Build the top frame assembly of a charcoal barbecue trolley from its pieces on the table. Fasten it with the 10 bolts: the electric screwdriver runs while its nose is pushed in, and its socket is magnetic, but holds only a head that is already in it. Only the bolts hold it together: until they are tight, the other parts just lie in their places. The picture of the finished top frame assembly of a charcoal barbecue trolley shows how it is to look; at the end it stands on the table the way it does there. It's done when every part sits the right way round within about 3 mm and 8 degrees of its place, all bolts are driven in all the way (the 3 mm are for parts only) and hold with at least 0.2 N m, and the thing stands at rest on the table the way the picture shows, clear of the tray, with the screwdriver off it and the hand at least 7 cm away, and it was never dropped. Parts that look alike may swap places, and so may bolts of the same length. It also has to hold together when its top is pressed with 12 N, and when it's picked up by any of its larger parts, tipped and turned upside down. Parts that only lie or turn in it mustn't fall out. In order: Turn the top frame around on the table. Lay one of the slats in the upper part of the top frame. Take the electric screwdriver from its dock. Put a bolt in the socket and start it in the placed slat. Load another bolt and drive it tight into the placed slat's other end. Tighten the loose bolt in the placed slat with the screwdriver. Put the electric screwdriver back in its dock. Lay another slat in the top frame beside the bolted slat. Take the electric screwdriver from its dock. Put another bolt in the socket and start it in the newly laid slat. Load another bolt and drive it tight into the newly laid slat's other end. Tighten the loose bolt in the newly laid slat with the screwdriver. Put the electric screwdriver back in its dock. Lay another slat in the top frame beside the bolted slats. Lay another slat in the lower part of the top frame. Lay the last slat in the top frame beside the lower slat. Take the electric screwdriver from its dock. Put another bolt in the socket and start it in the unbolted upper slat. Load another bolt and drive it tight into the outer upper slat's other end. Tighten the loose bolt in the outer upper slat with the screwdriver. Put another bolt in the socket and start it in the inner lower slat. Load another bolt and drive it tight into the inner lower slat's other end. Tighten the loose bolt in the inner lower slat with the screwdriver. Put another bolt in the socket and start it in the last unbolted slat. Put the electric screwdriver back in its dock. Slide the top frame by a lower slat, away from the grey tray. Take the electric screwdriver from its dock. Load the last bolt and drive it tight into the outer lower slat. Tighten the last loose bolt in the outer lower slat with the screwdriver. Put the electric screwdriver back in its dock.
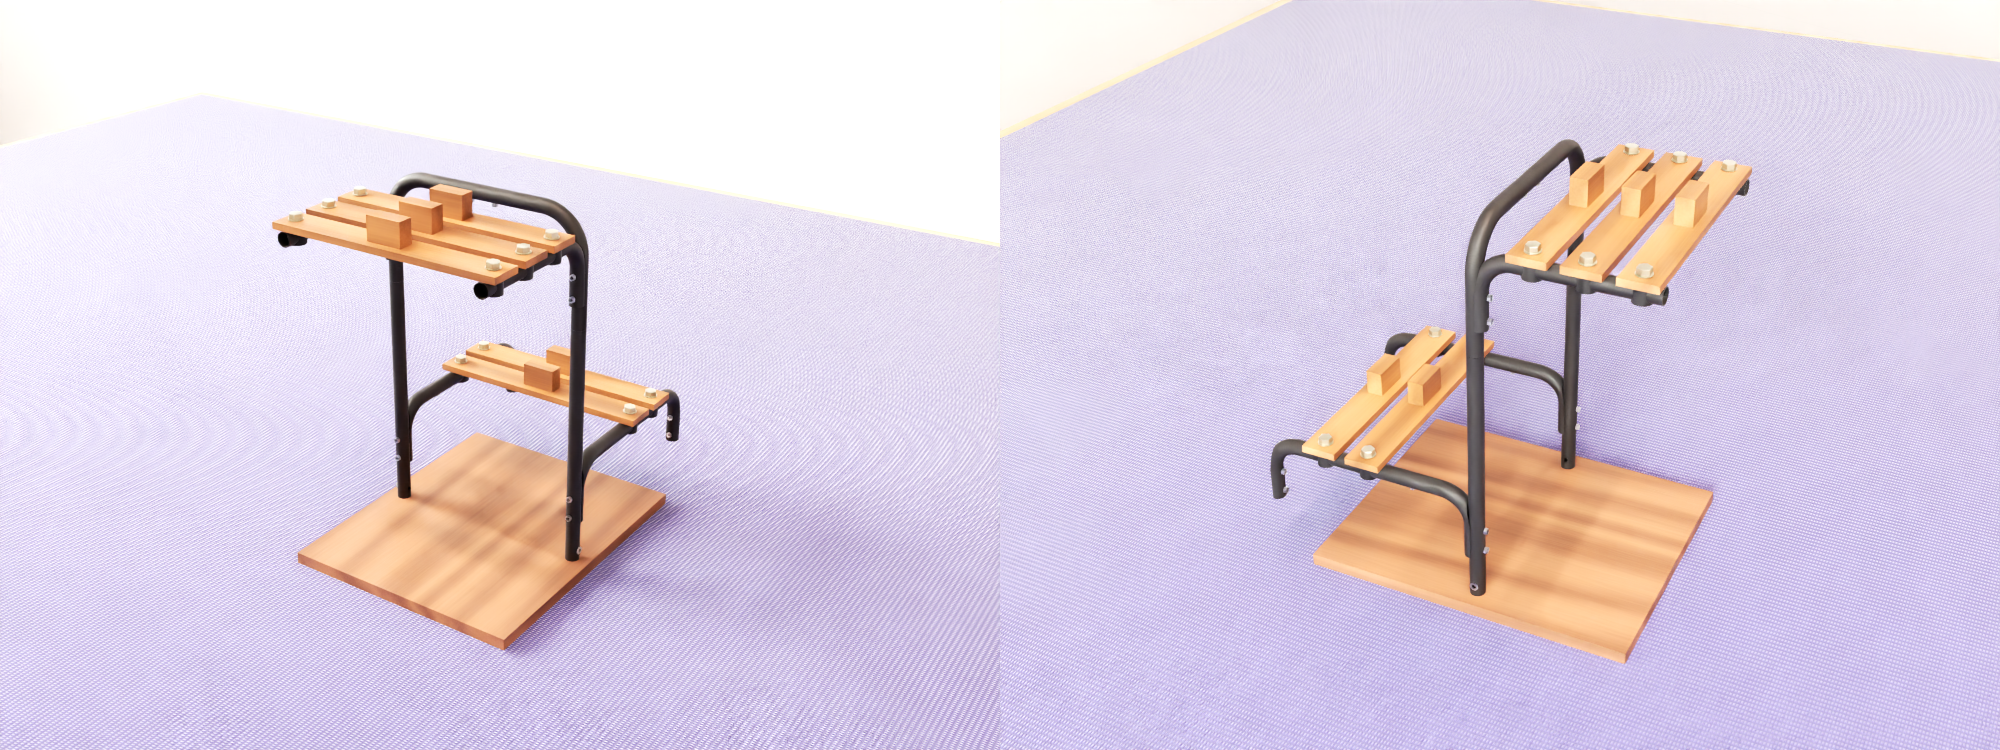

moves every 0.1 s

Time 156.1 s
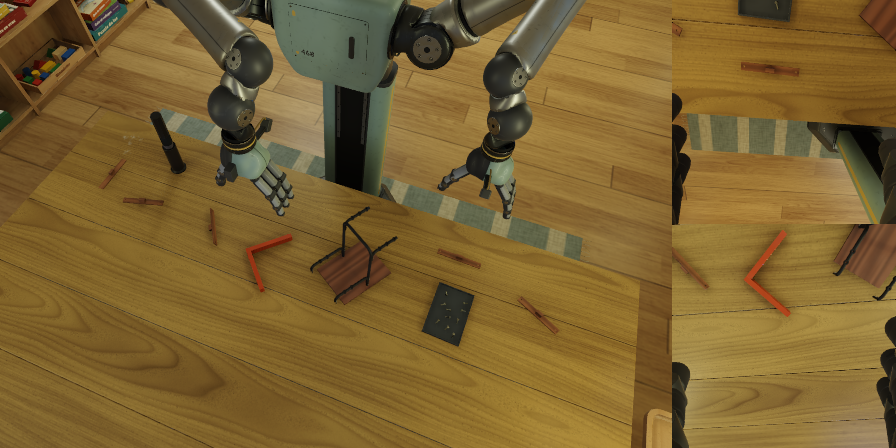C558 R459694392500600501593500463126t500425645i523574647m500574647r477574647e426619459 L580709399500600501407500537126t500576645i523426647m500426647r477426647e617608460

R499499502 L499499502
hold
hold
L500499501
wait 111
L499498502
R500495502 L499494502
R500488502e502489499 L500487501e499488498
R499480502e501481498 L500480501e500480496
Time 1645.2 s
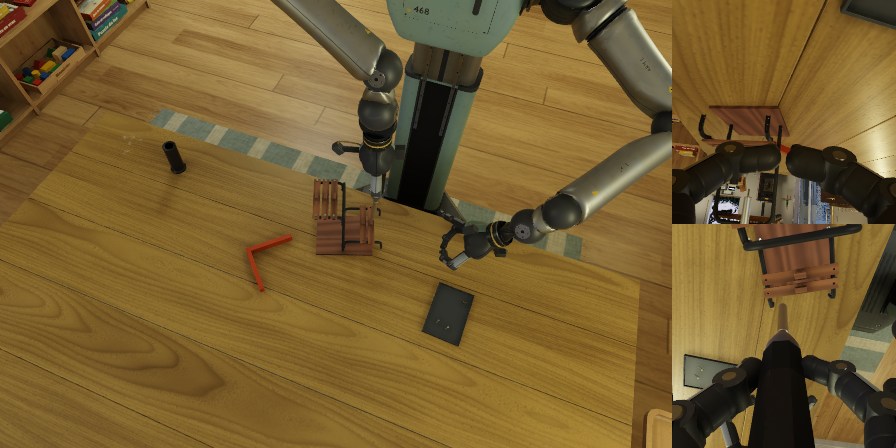C558 R525716410506600500508500600022t500478644i523577645m500518645r477578645e470608453 L570757388439577516478503403003t500511629i523398629m500490630r477402634e674668412

R483530486499493500500 L521525469495502470500m500499500r500496496
R486522491499496500500 L521525468494502470500t500503500m500498500
R492513495499498500500 L521524469494502470500t500502500
R496507499500499500500 L519522471495501472500m500498500r500498498
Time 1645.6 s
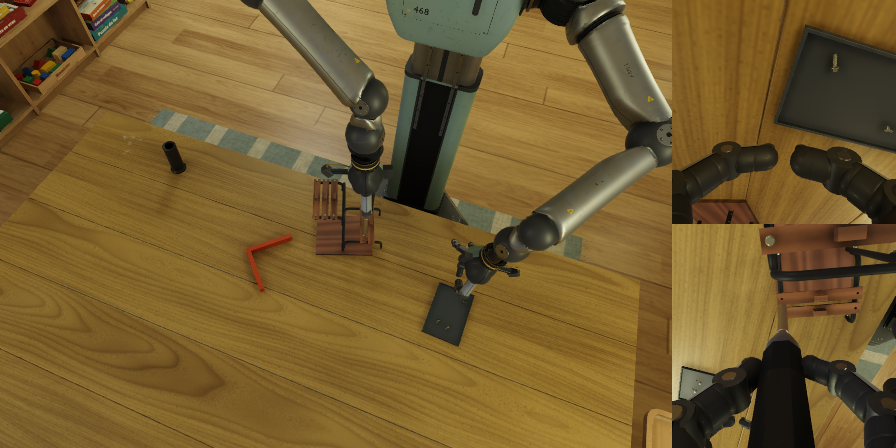C558 R520725405506600500502500600022t500478644i523577645m500518645r477578645e469614451 L581769374478597511477505403007t500513629i523397629m500488630r477403634e657667402

R499502501 L516520475496501475500
L511516483497501482500
R500499501 L507510490498501488500
L503505496
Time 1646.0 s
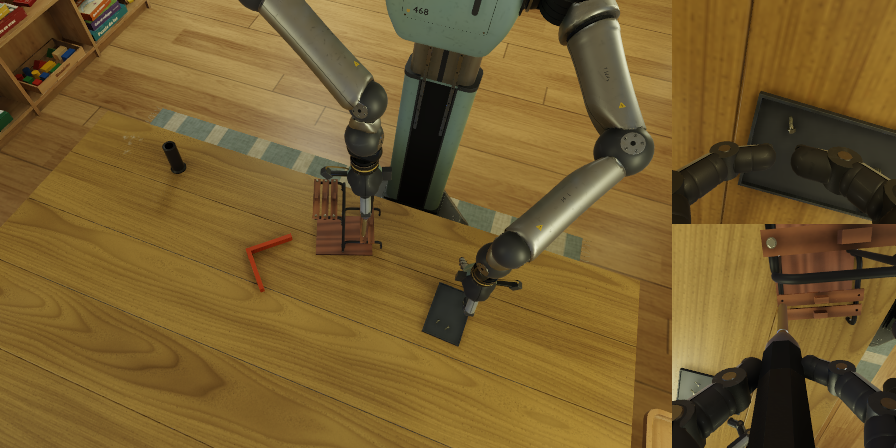C558 R520726405506600500502500600022t500478644i523577645m500518645r477578645e469615450 L586775366501600508477508403009t500514629i523397629m500487631r477404635e640668397

L500501500499500498500
R500498502
L500499502
hold
hold
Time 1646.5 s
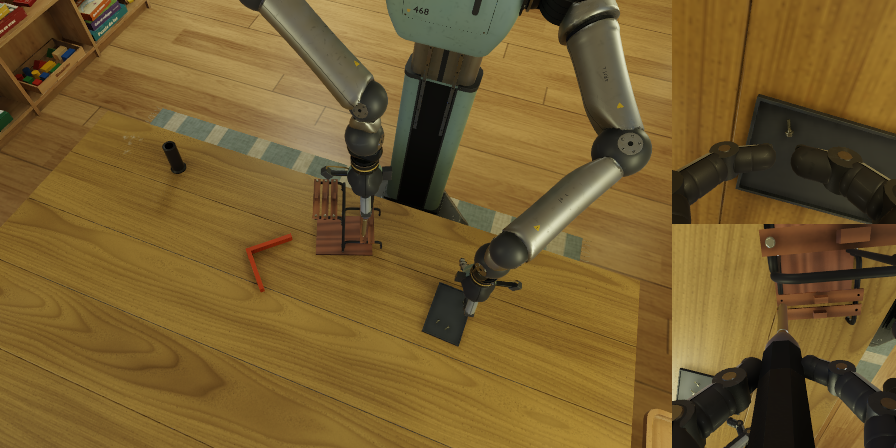C558 R520726405506600500502500600022t500478644i523577645m500518645r477578645e469615450 L586775366501600507477507403009t500514629i523397629m500487631r477404635e639668397

hold
hold
hold
hold
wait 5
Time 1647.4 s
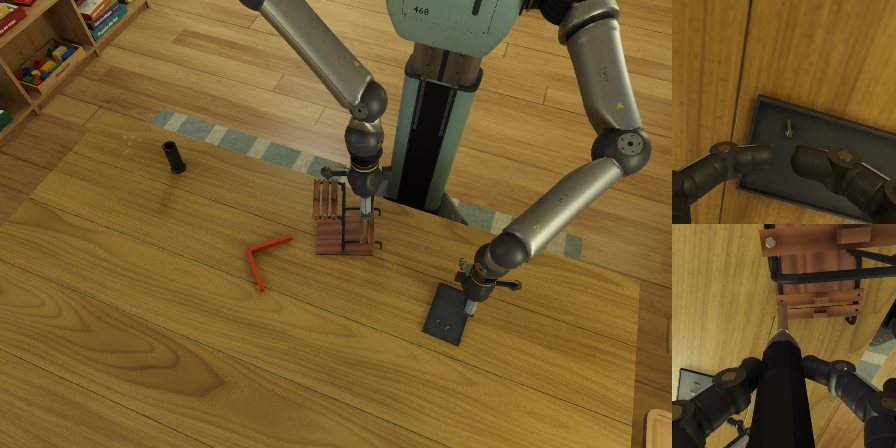C558 R520726405506600500502500600022t500478644i523577645m500518645r477578645e469615450 L586775366501600507477507403009t500514629i523397629m500487631r477404635e639668397

hold
hold
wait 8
Rm500470485
hold
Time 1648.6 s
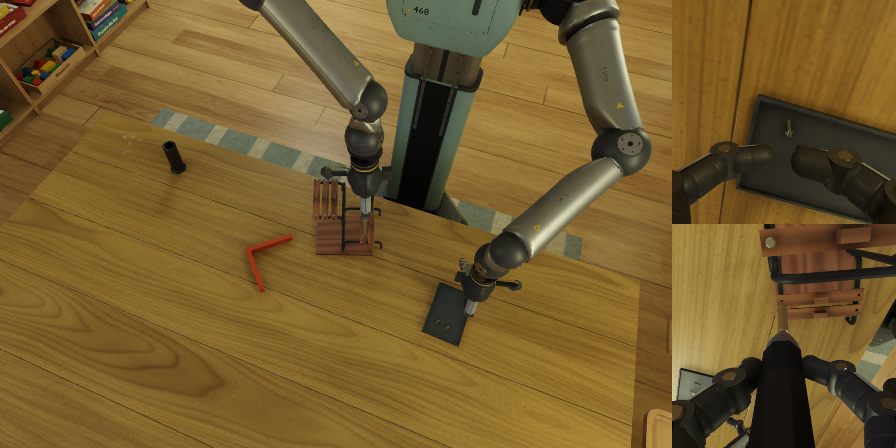C558 R520726405506600500502500600022t500478644i523577645m500518645r477578645e469615450 L586775366501600507477507403009t500514629i523397629m500487631r477404635e639668397

hold
hold
hold
hold
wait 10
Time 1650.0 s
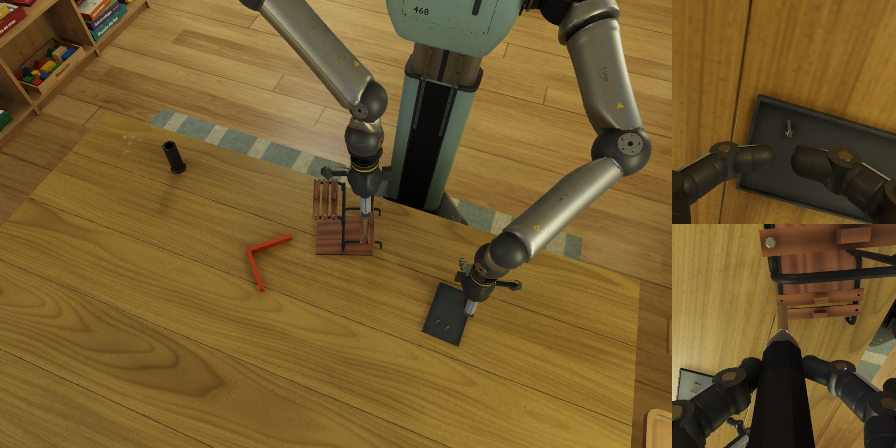C558 R520726405506600500502500600022t500478644i523577645m500518645r477578645e469615450 L586775366501600507477507403009t500514629i523397629m500487631r477404635e639668397

hold
hold
hold
hold
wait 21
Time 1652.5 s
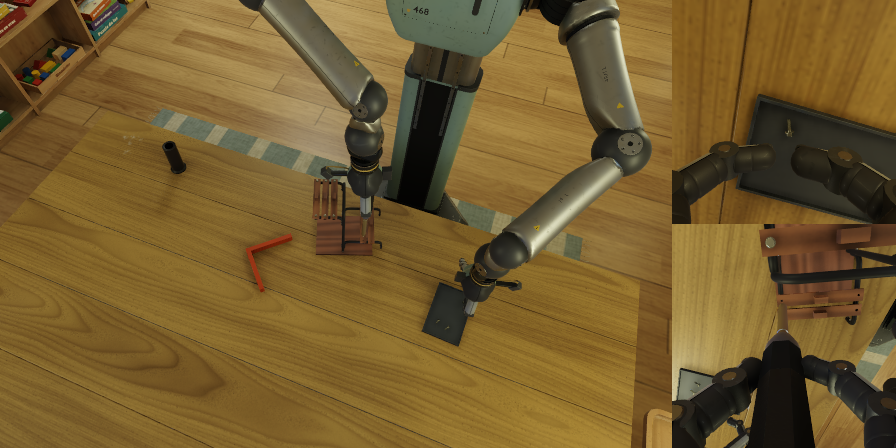C558 R520726405506600500502500600022t500478644i523577645m500518645r477578645e469615450 L586775366501600507477507403009t500514629i523397629m500487631r477404635e639668397

hold
R500499501
R500501501
R500503501
R500505501
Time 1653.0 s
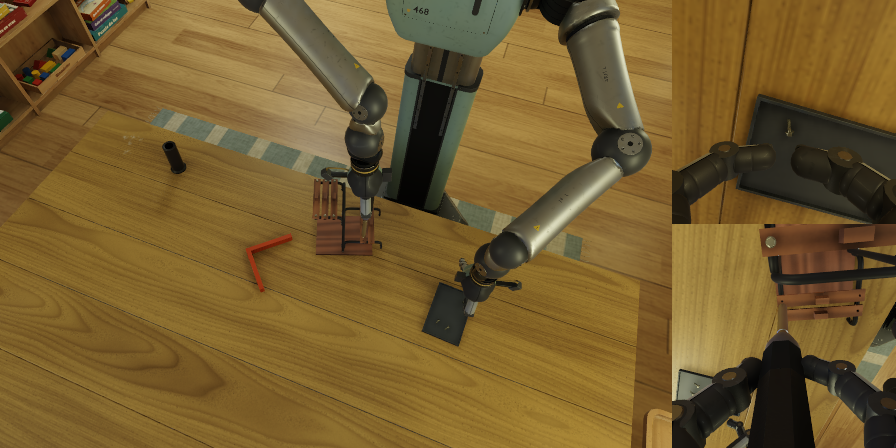C558 R520727405506600500502500600022t500478644i523577645m500518645r477578645e470616450 L586775366501600507477507403009t500514629i523397629m500487631r477404635e639668397

R500505501
R500504501
R500502501
hold
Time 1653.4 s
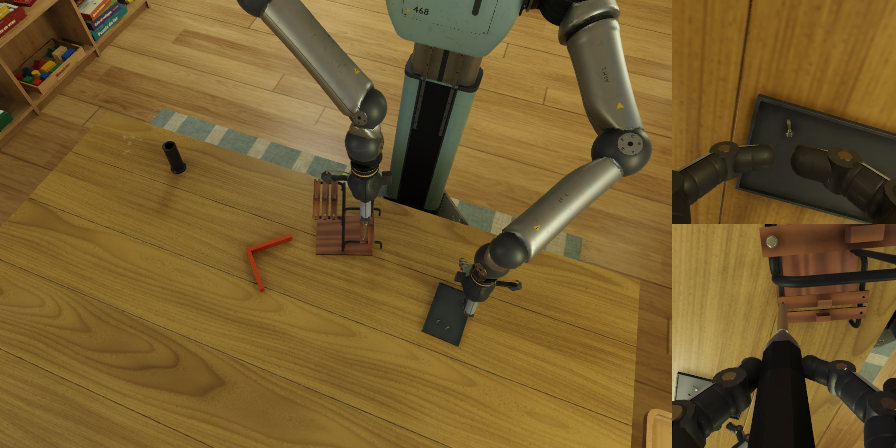C558 R520730405506600500502500600022t500478644i523577645m500518645r477578645e470617449 L586775366501600507477507403009t500514629i523397629m500487631r477404635e639668397

hold
hold
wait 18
R499500501
hold
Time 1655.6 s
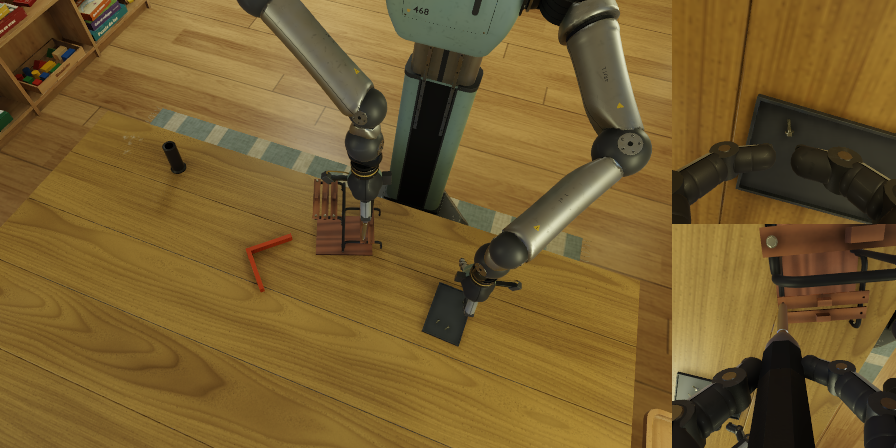C558 R520730405506600500502500600022t500478644i523577645m500518645r477578645e470617449 L586775366501600507477507403009t500514629i523397629m500487631r477404635e639668397

R500500502
hold
R500499502
R500499501
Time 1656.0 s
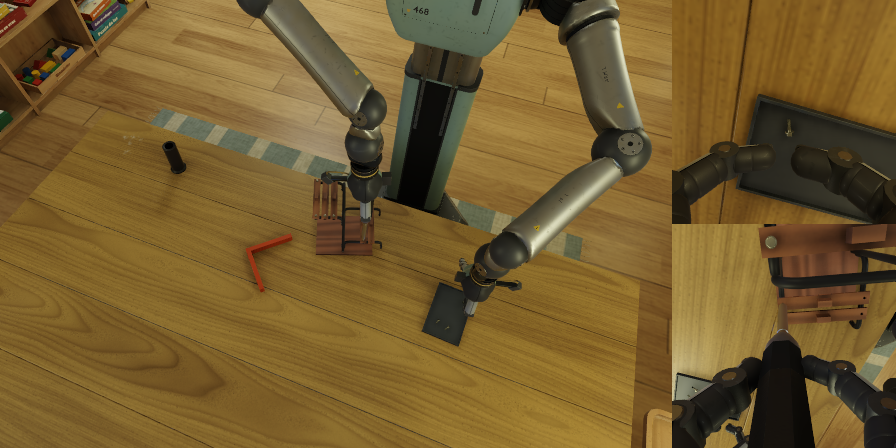C558 R520730405506600500502500600022t500478644i523577645m500518645r477578645e470618449 L586775366501600507477507403009t500514629i523397629m500487631r477404635e639668397

R500500501
hold
R499500502
hold
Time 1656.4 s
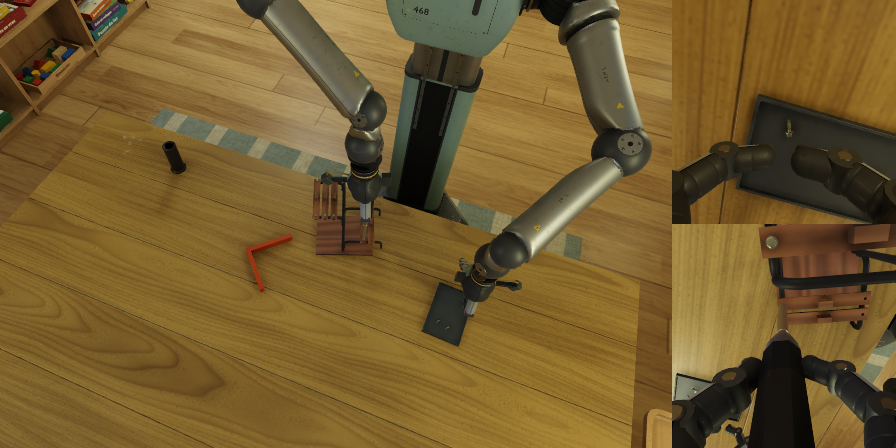C558 R520731405506600500502500600022t500478644i523577645m500518645r477578645e470618449 L586775366501600507477507403009t500514629i523397629m500487631r477404635e639668397

R499500502
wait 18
R500499502
hold
R500500502
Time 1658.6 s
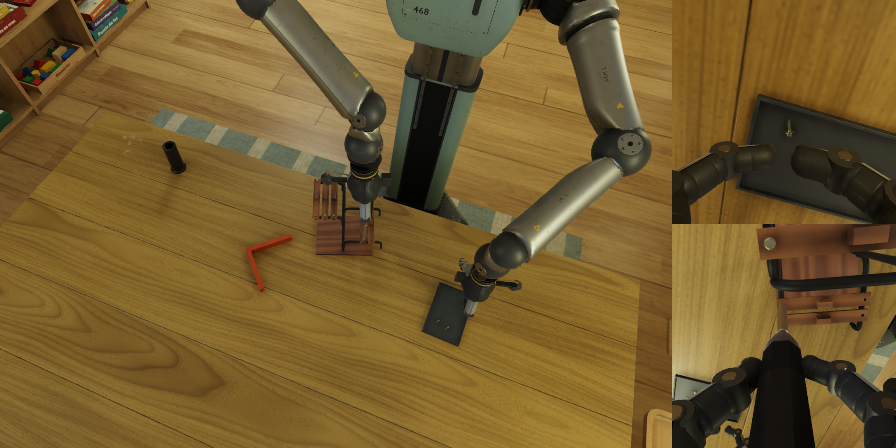C558 R520731405506600500502500600022t500478644i523577645m500518645r477578645e470619449 L586775366501600507477507403009t500514629i523397629m500487631r477404635e639668397

R500500502
R500501502m500471485
hold
R500500501
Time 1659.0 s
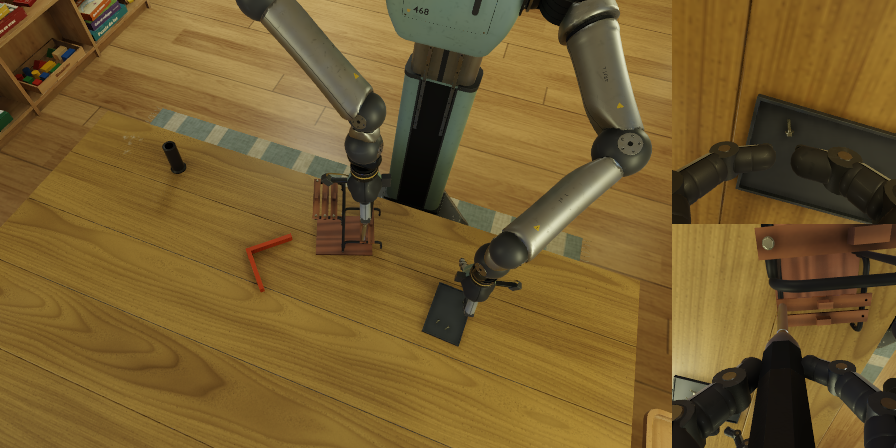C558 R520732405506600500502500600022t500478644i523577645m500518645r477578645e470619449 L586775366501600507477507403009t500514629i523397629m500487631r477404635e639668397

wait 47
R500498501
R500497501
R500496501e502496499
R500496500
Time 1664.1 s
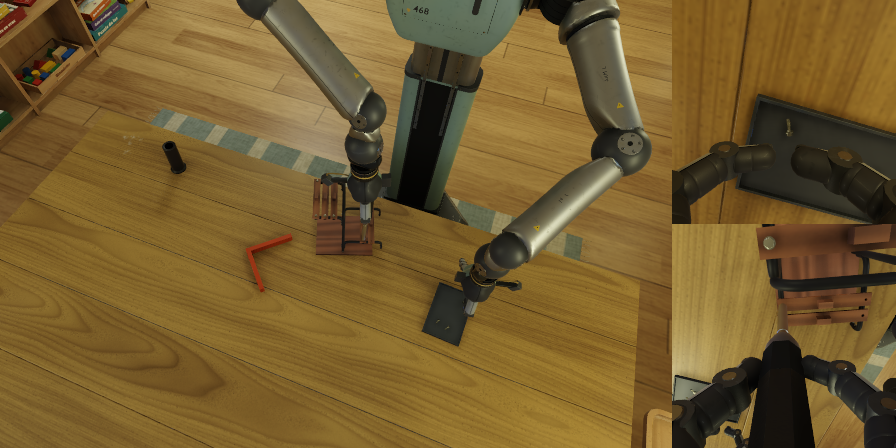C558 R520731405506600500502500600022t500478644i523577645m500518645r477578645e470618449 L586775366501600507477507403009t500514629i523397629m500487631r477404635e639668397

R500498500
R500501501
R499501501
hold
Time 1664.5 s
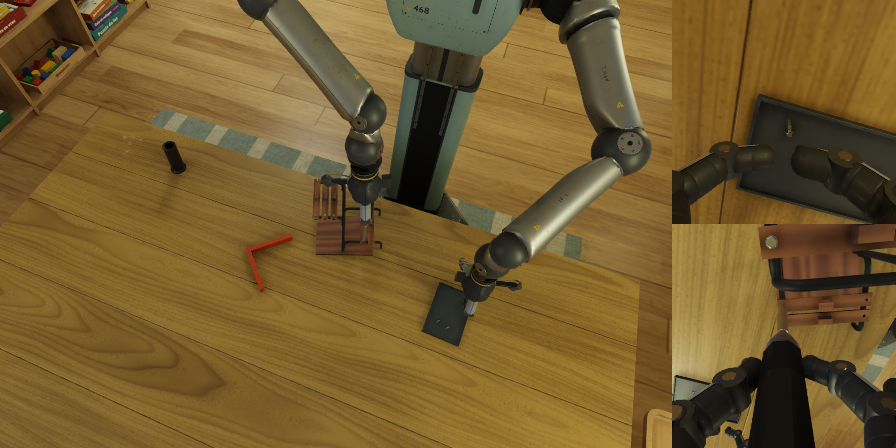C558 R520732405506600500502500600022t500478644i523577645m500518645r477578645e471618448 L586775366501600507477507403009t500514629i523397629m500487631r477404635e638668397

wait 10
R500499502
hold
R500500501
hold
hold
hold
hold
hold
hold
hold
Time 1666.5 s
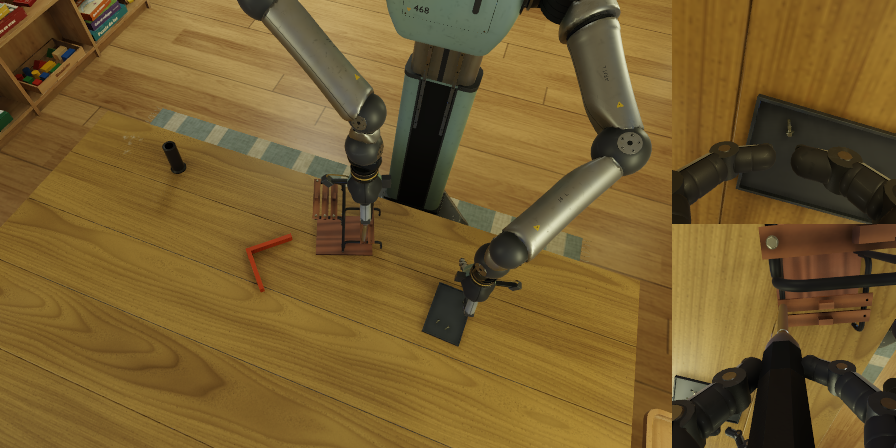C558 R520732405506600500502500600022t500478644i523577645m500518645r477578645e471619448 L586775366501600507477507403009t500514629i523397629m500487631r477404635e638668397

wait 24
Rm500471486
hold
hold
hold
hold
hold
hold
hold
hold
hold
hold
hold
hold
hold
hold
hold
hold
hold
hold
hold
hold
R499502502
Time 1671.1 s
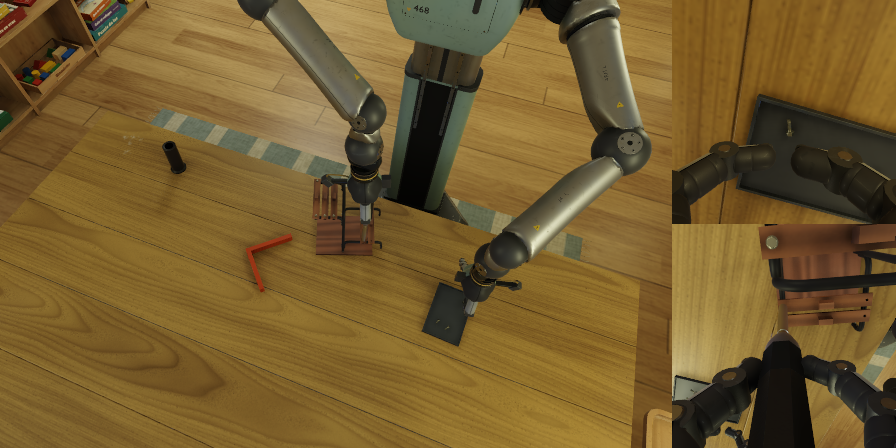C558 R520732405506600500502500600022t500478644i523577645m500518645r477578645e471619448 L586775366501600507477507403009t500514629i523397629m500487631r477404635e638668397

R499503502
R499504502
hold
R499503501
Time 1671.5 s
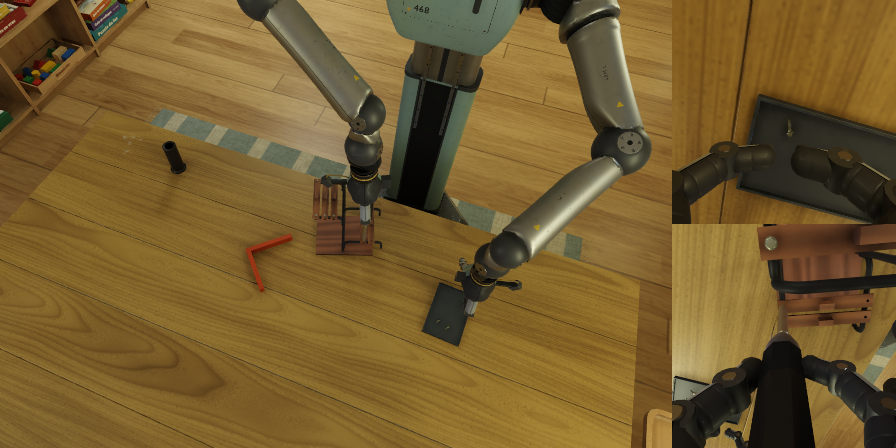C558 R520733405506600500502500600022t500479644i523577645m500518645r477578645e470619448 L586775366501600507477507403009t500514629i523397629m500487631r477404635e638668397

hold
hold
R500502502
hold
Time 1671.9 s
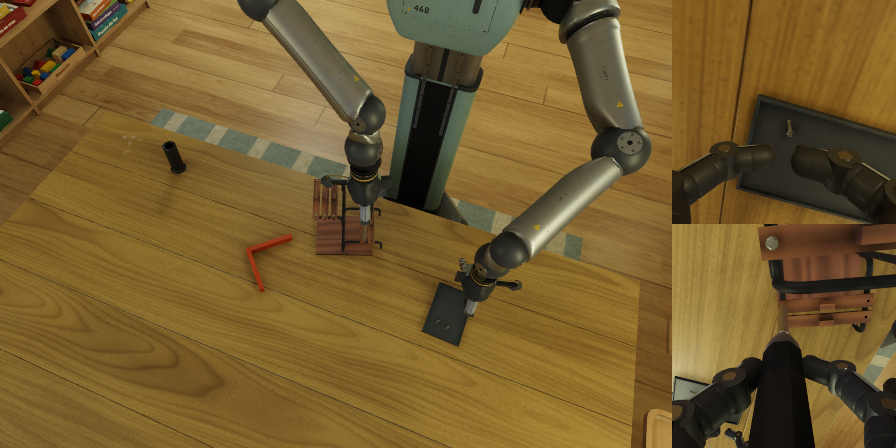C558 R520733405507600500502500600022t500479644i523577645m500518645r477578645e471619448 L586775366501600507477507403009t500514629i523397629m500487631r477404635e638668397

hold
hold
hold
hold
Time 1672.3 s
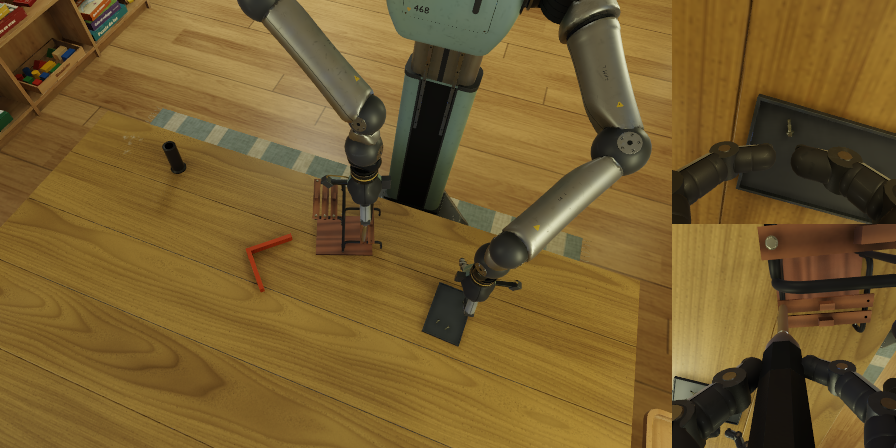C558 R520733405506600500502500600022t500479644i523577645m500518645r477578645e471619448 L586775366501600507477507403009t500514629i523397629m500487631r477404635e638668397

hold
hold
R499501501
R499499501
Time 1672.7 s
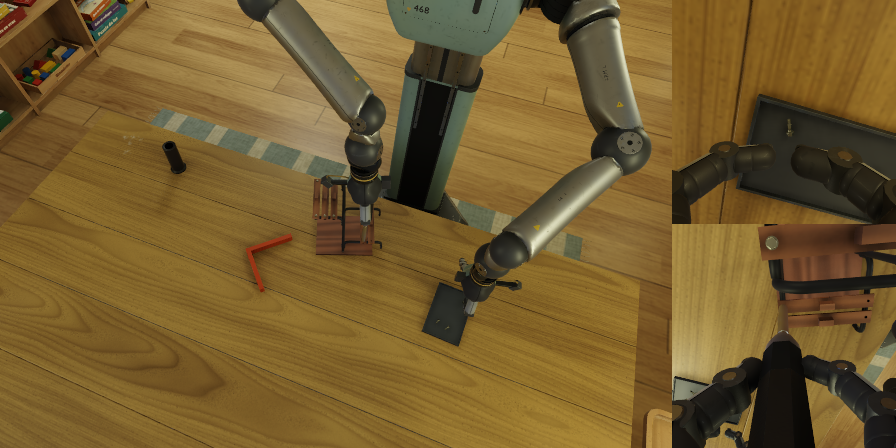C558 R520733405506600500502500600022t500479644i523577645m500518645r477578645e471619448 L586775366501600507477507403009t500514629i523397629m500487631r477404635e638668397

R499498502
hold
hold
hold
hold
R500500501
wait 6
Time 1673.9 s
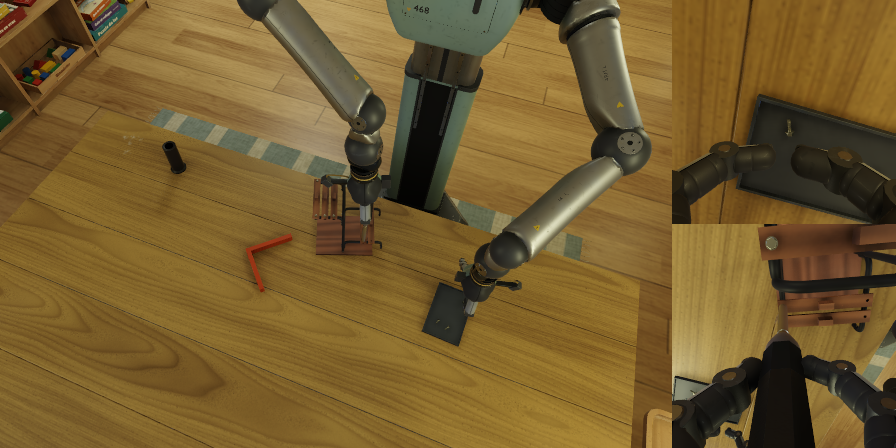C558 R520733405506600500502500600021t500479644i523577645m500518645r477578645e470619448 L586775366501600507477507403009t500514629i523397629m500487631r477404635e638668397

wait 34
Rt500521491
hold
hold
hold
hold
hold
hold
hold
hold
hold
hold
hold
hold
hold
hold
hold
hold
hold
R501500506496500501500
R503500512491500502500
R504500516489499503500
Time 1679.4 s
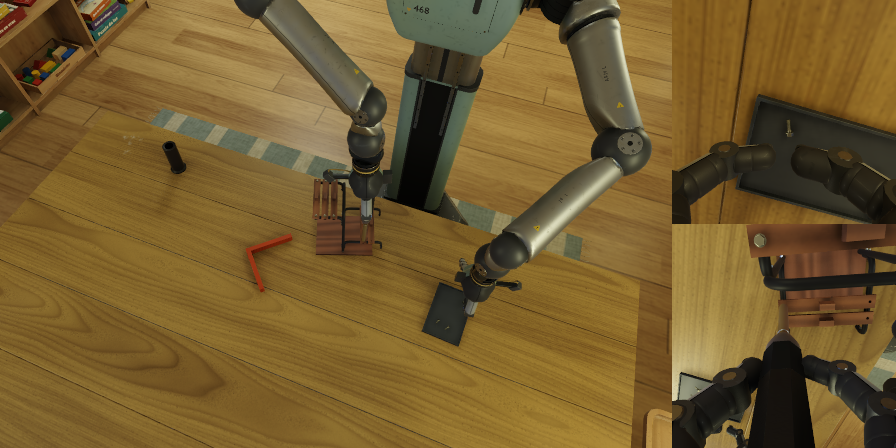C558 R521733407504600492502508600021t500479644i523577645m500518645r477578645e469618450 L586775366501600507477507403009t500514629i523397629m500487631r477404635e638668397

R504501517488499504500
R504502516488500504500
R504503516489500503500
R504504516489500503500
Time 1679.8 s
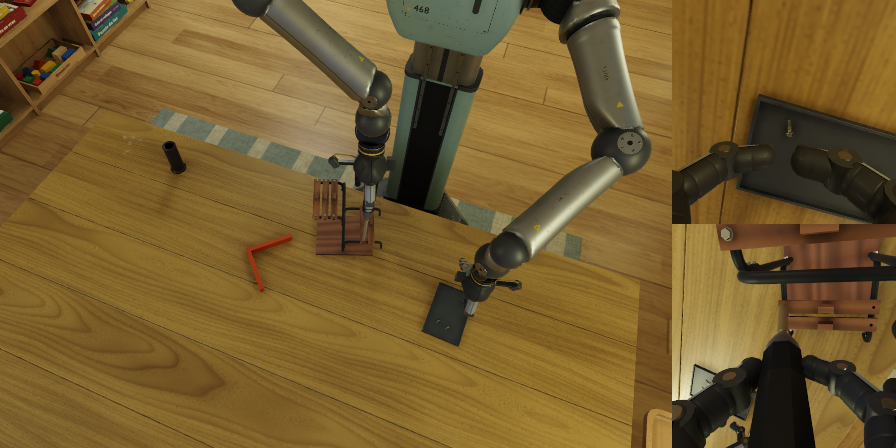C558 R522734413499597475501525597021t500479644i523577645m500518645r477578645e467618451 L586775366501600507477507403009t500514629i523397629m500487631r477404635e638668397

R504504515488500504500t500520492e507504495
R504505516488500504500
R504506515489500503500
R503504510492500502500
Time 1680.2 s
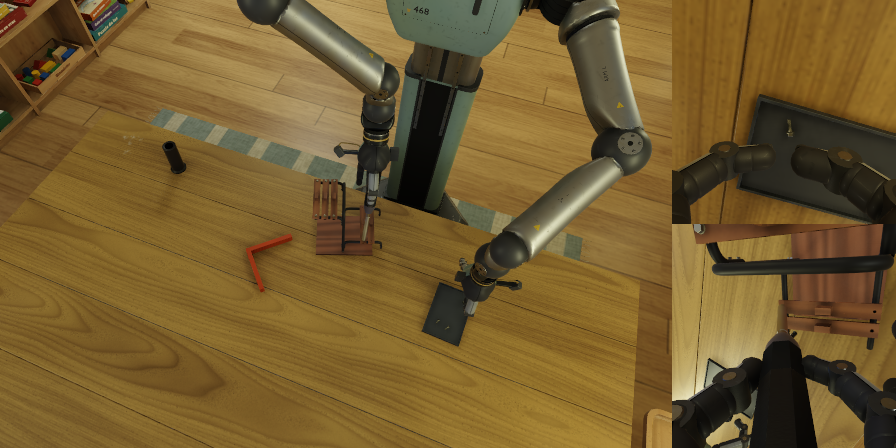C558 R524736419495591459499541591022t500479644i523577645m500518645r477578645e470621448 L586775366501600507477507403009t500514629i523397629m500487631r477404635e639668397

R501500505
R500495502
R500490502
R503482503501500500500
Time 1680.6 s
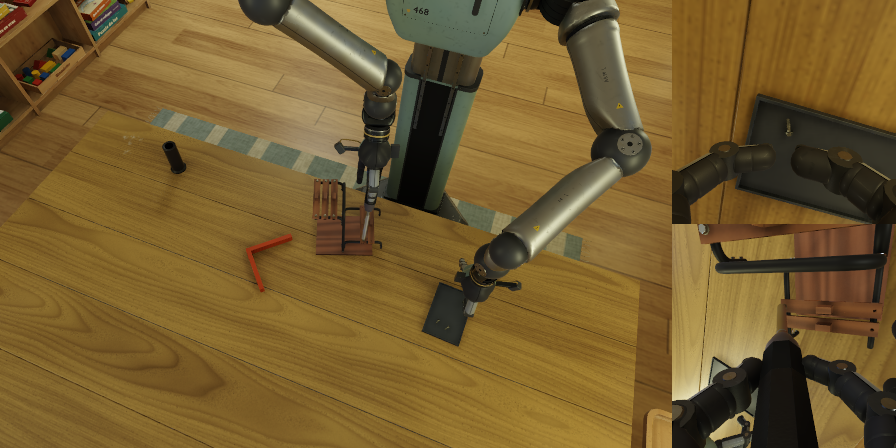C558 R524733420494590458499542591022t500479644i523577645m500518645r477578645e472620448 L586775366501600507477507403009t500514629i523397629m500487631r477404635e639668397

R506476503502501499500e503479503
R512469502505502498500
R517464502508503496500
R521459502511504495500
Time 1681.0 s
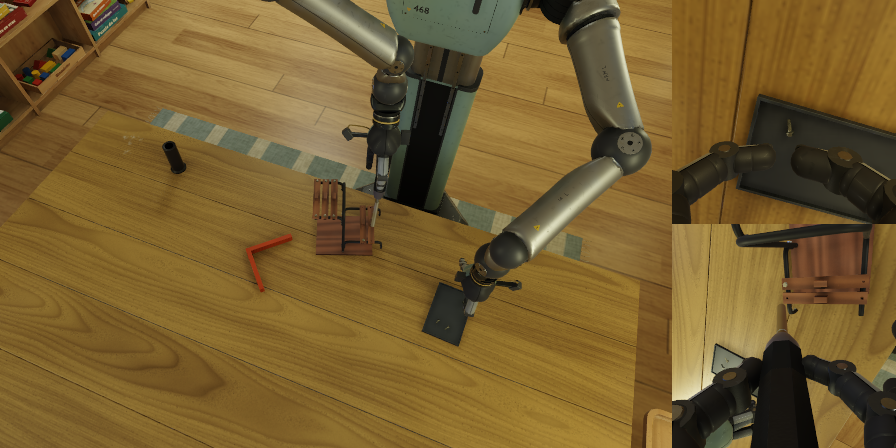C558 R530720420497594466504534594022t500479644i523577645m500518645r477578645e473610449 L586775366501600507477507403009t500514629i523397629m500487631r477404635e638668397

R523456501512505495500
R524456502512505495500e508474508
R524455502512505495500
R524456502512505495500
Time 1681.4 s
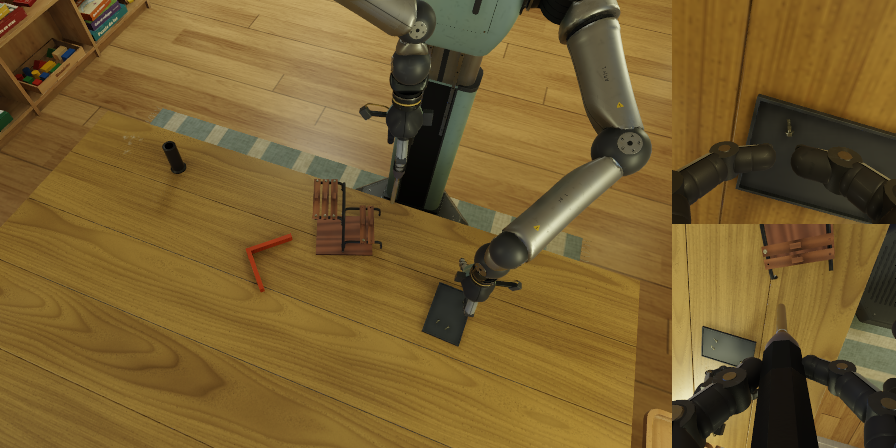C558 R540702421502599483513516598022t500479644i523577645m500518645r477578645e476598453 L586775366501600507477507403009t500514629i523397629m500487631r477404635e638668397

R523458502512505496500
R520464502511504496500
R515473501508503497500
R509485501505502498500
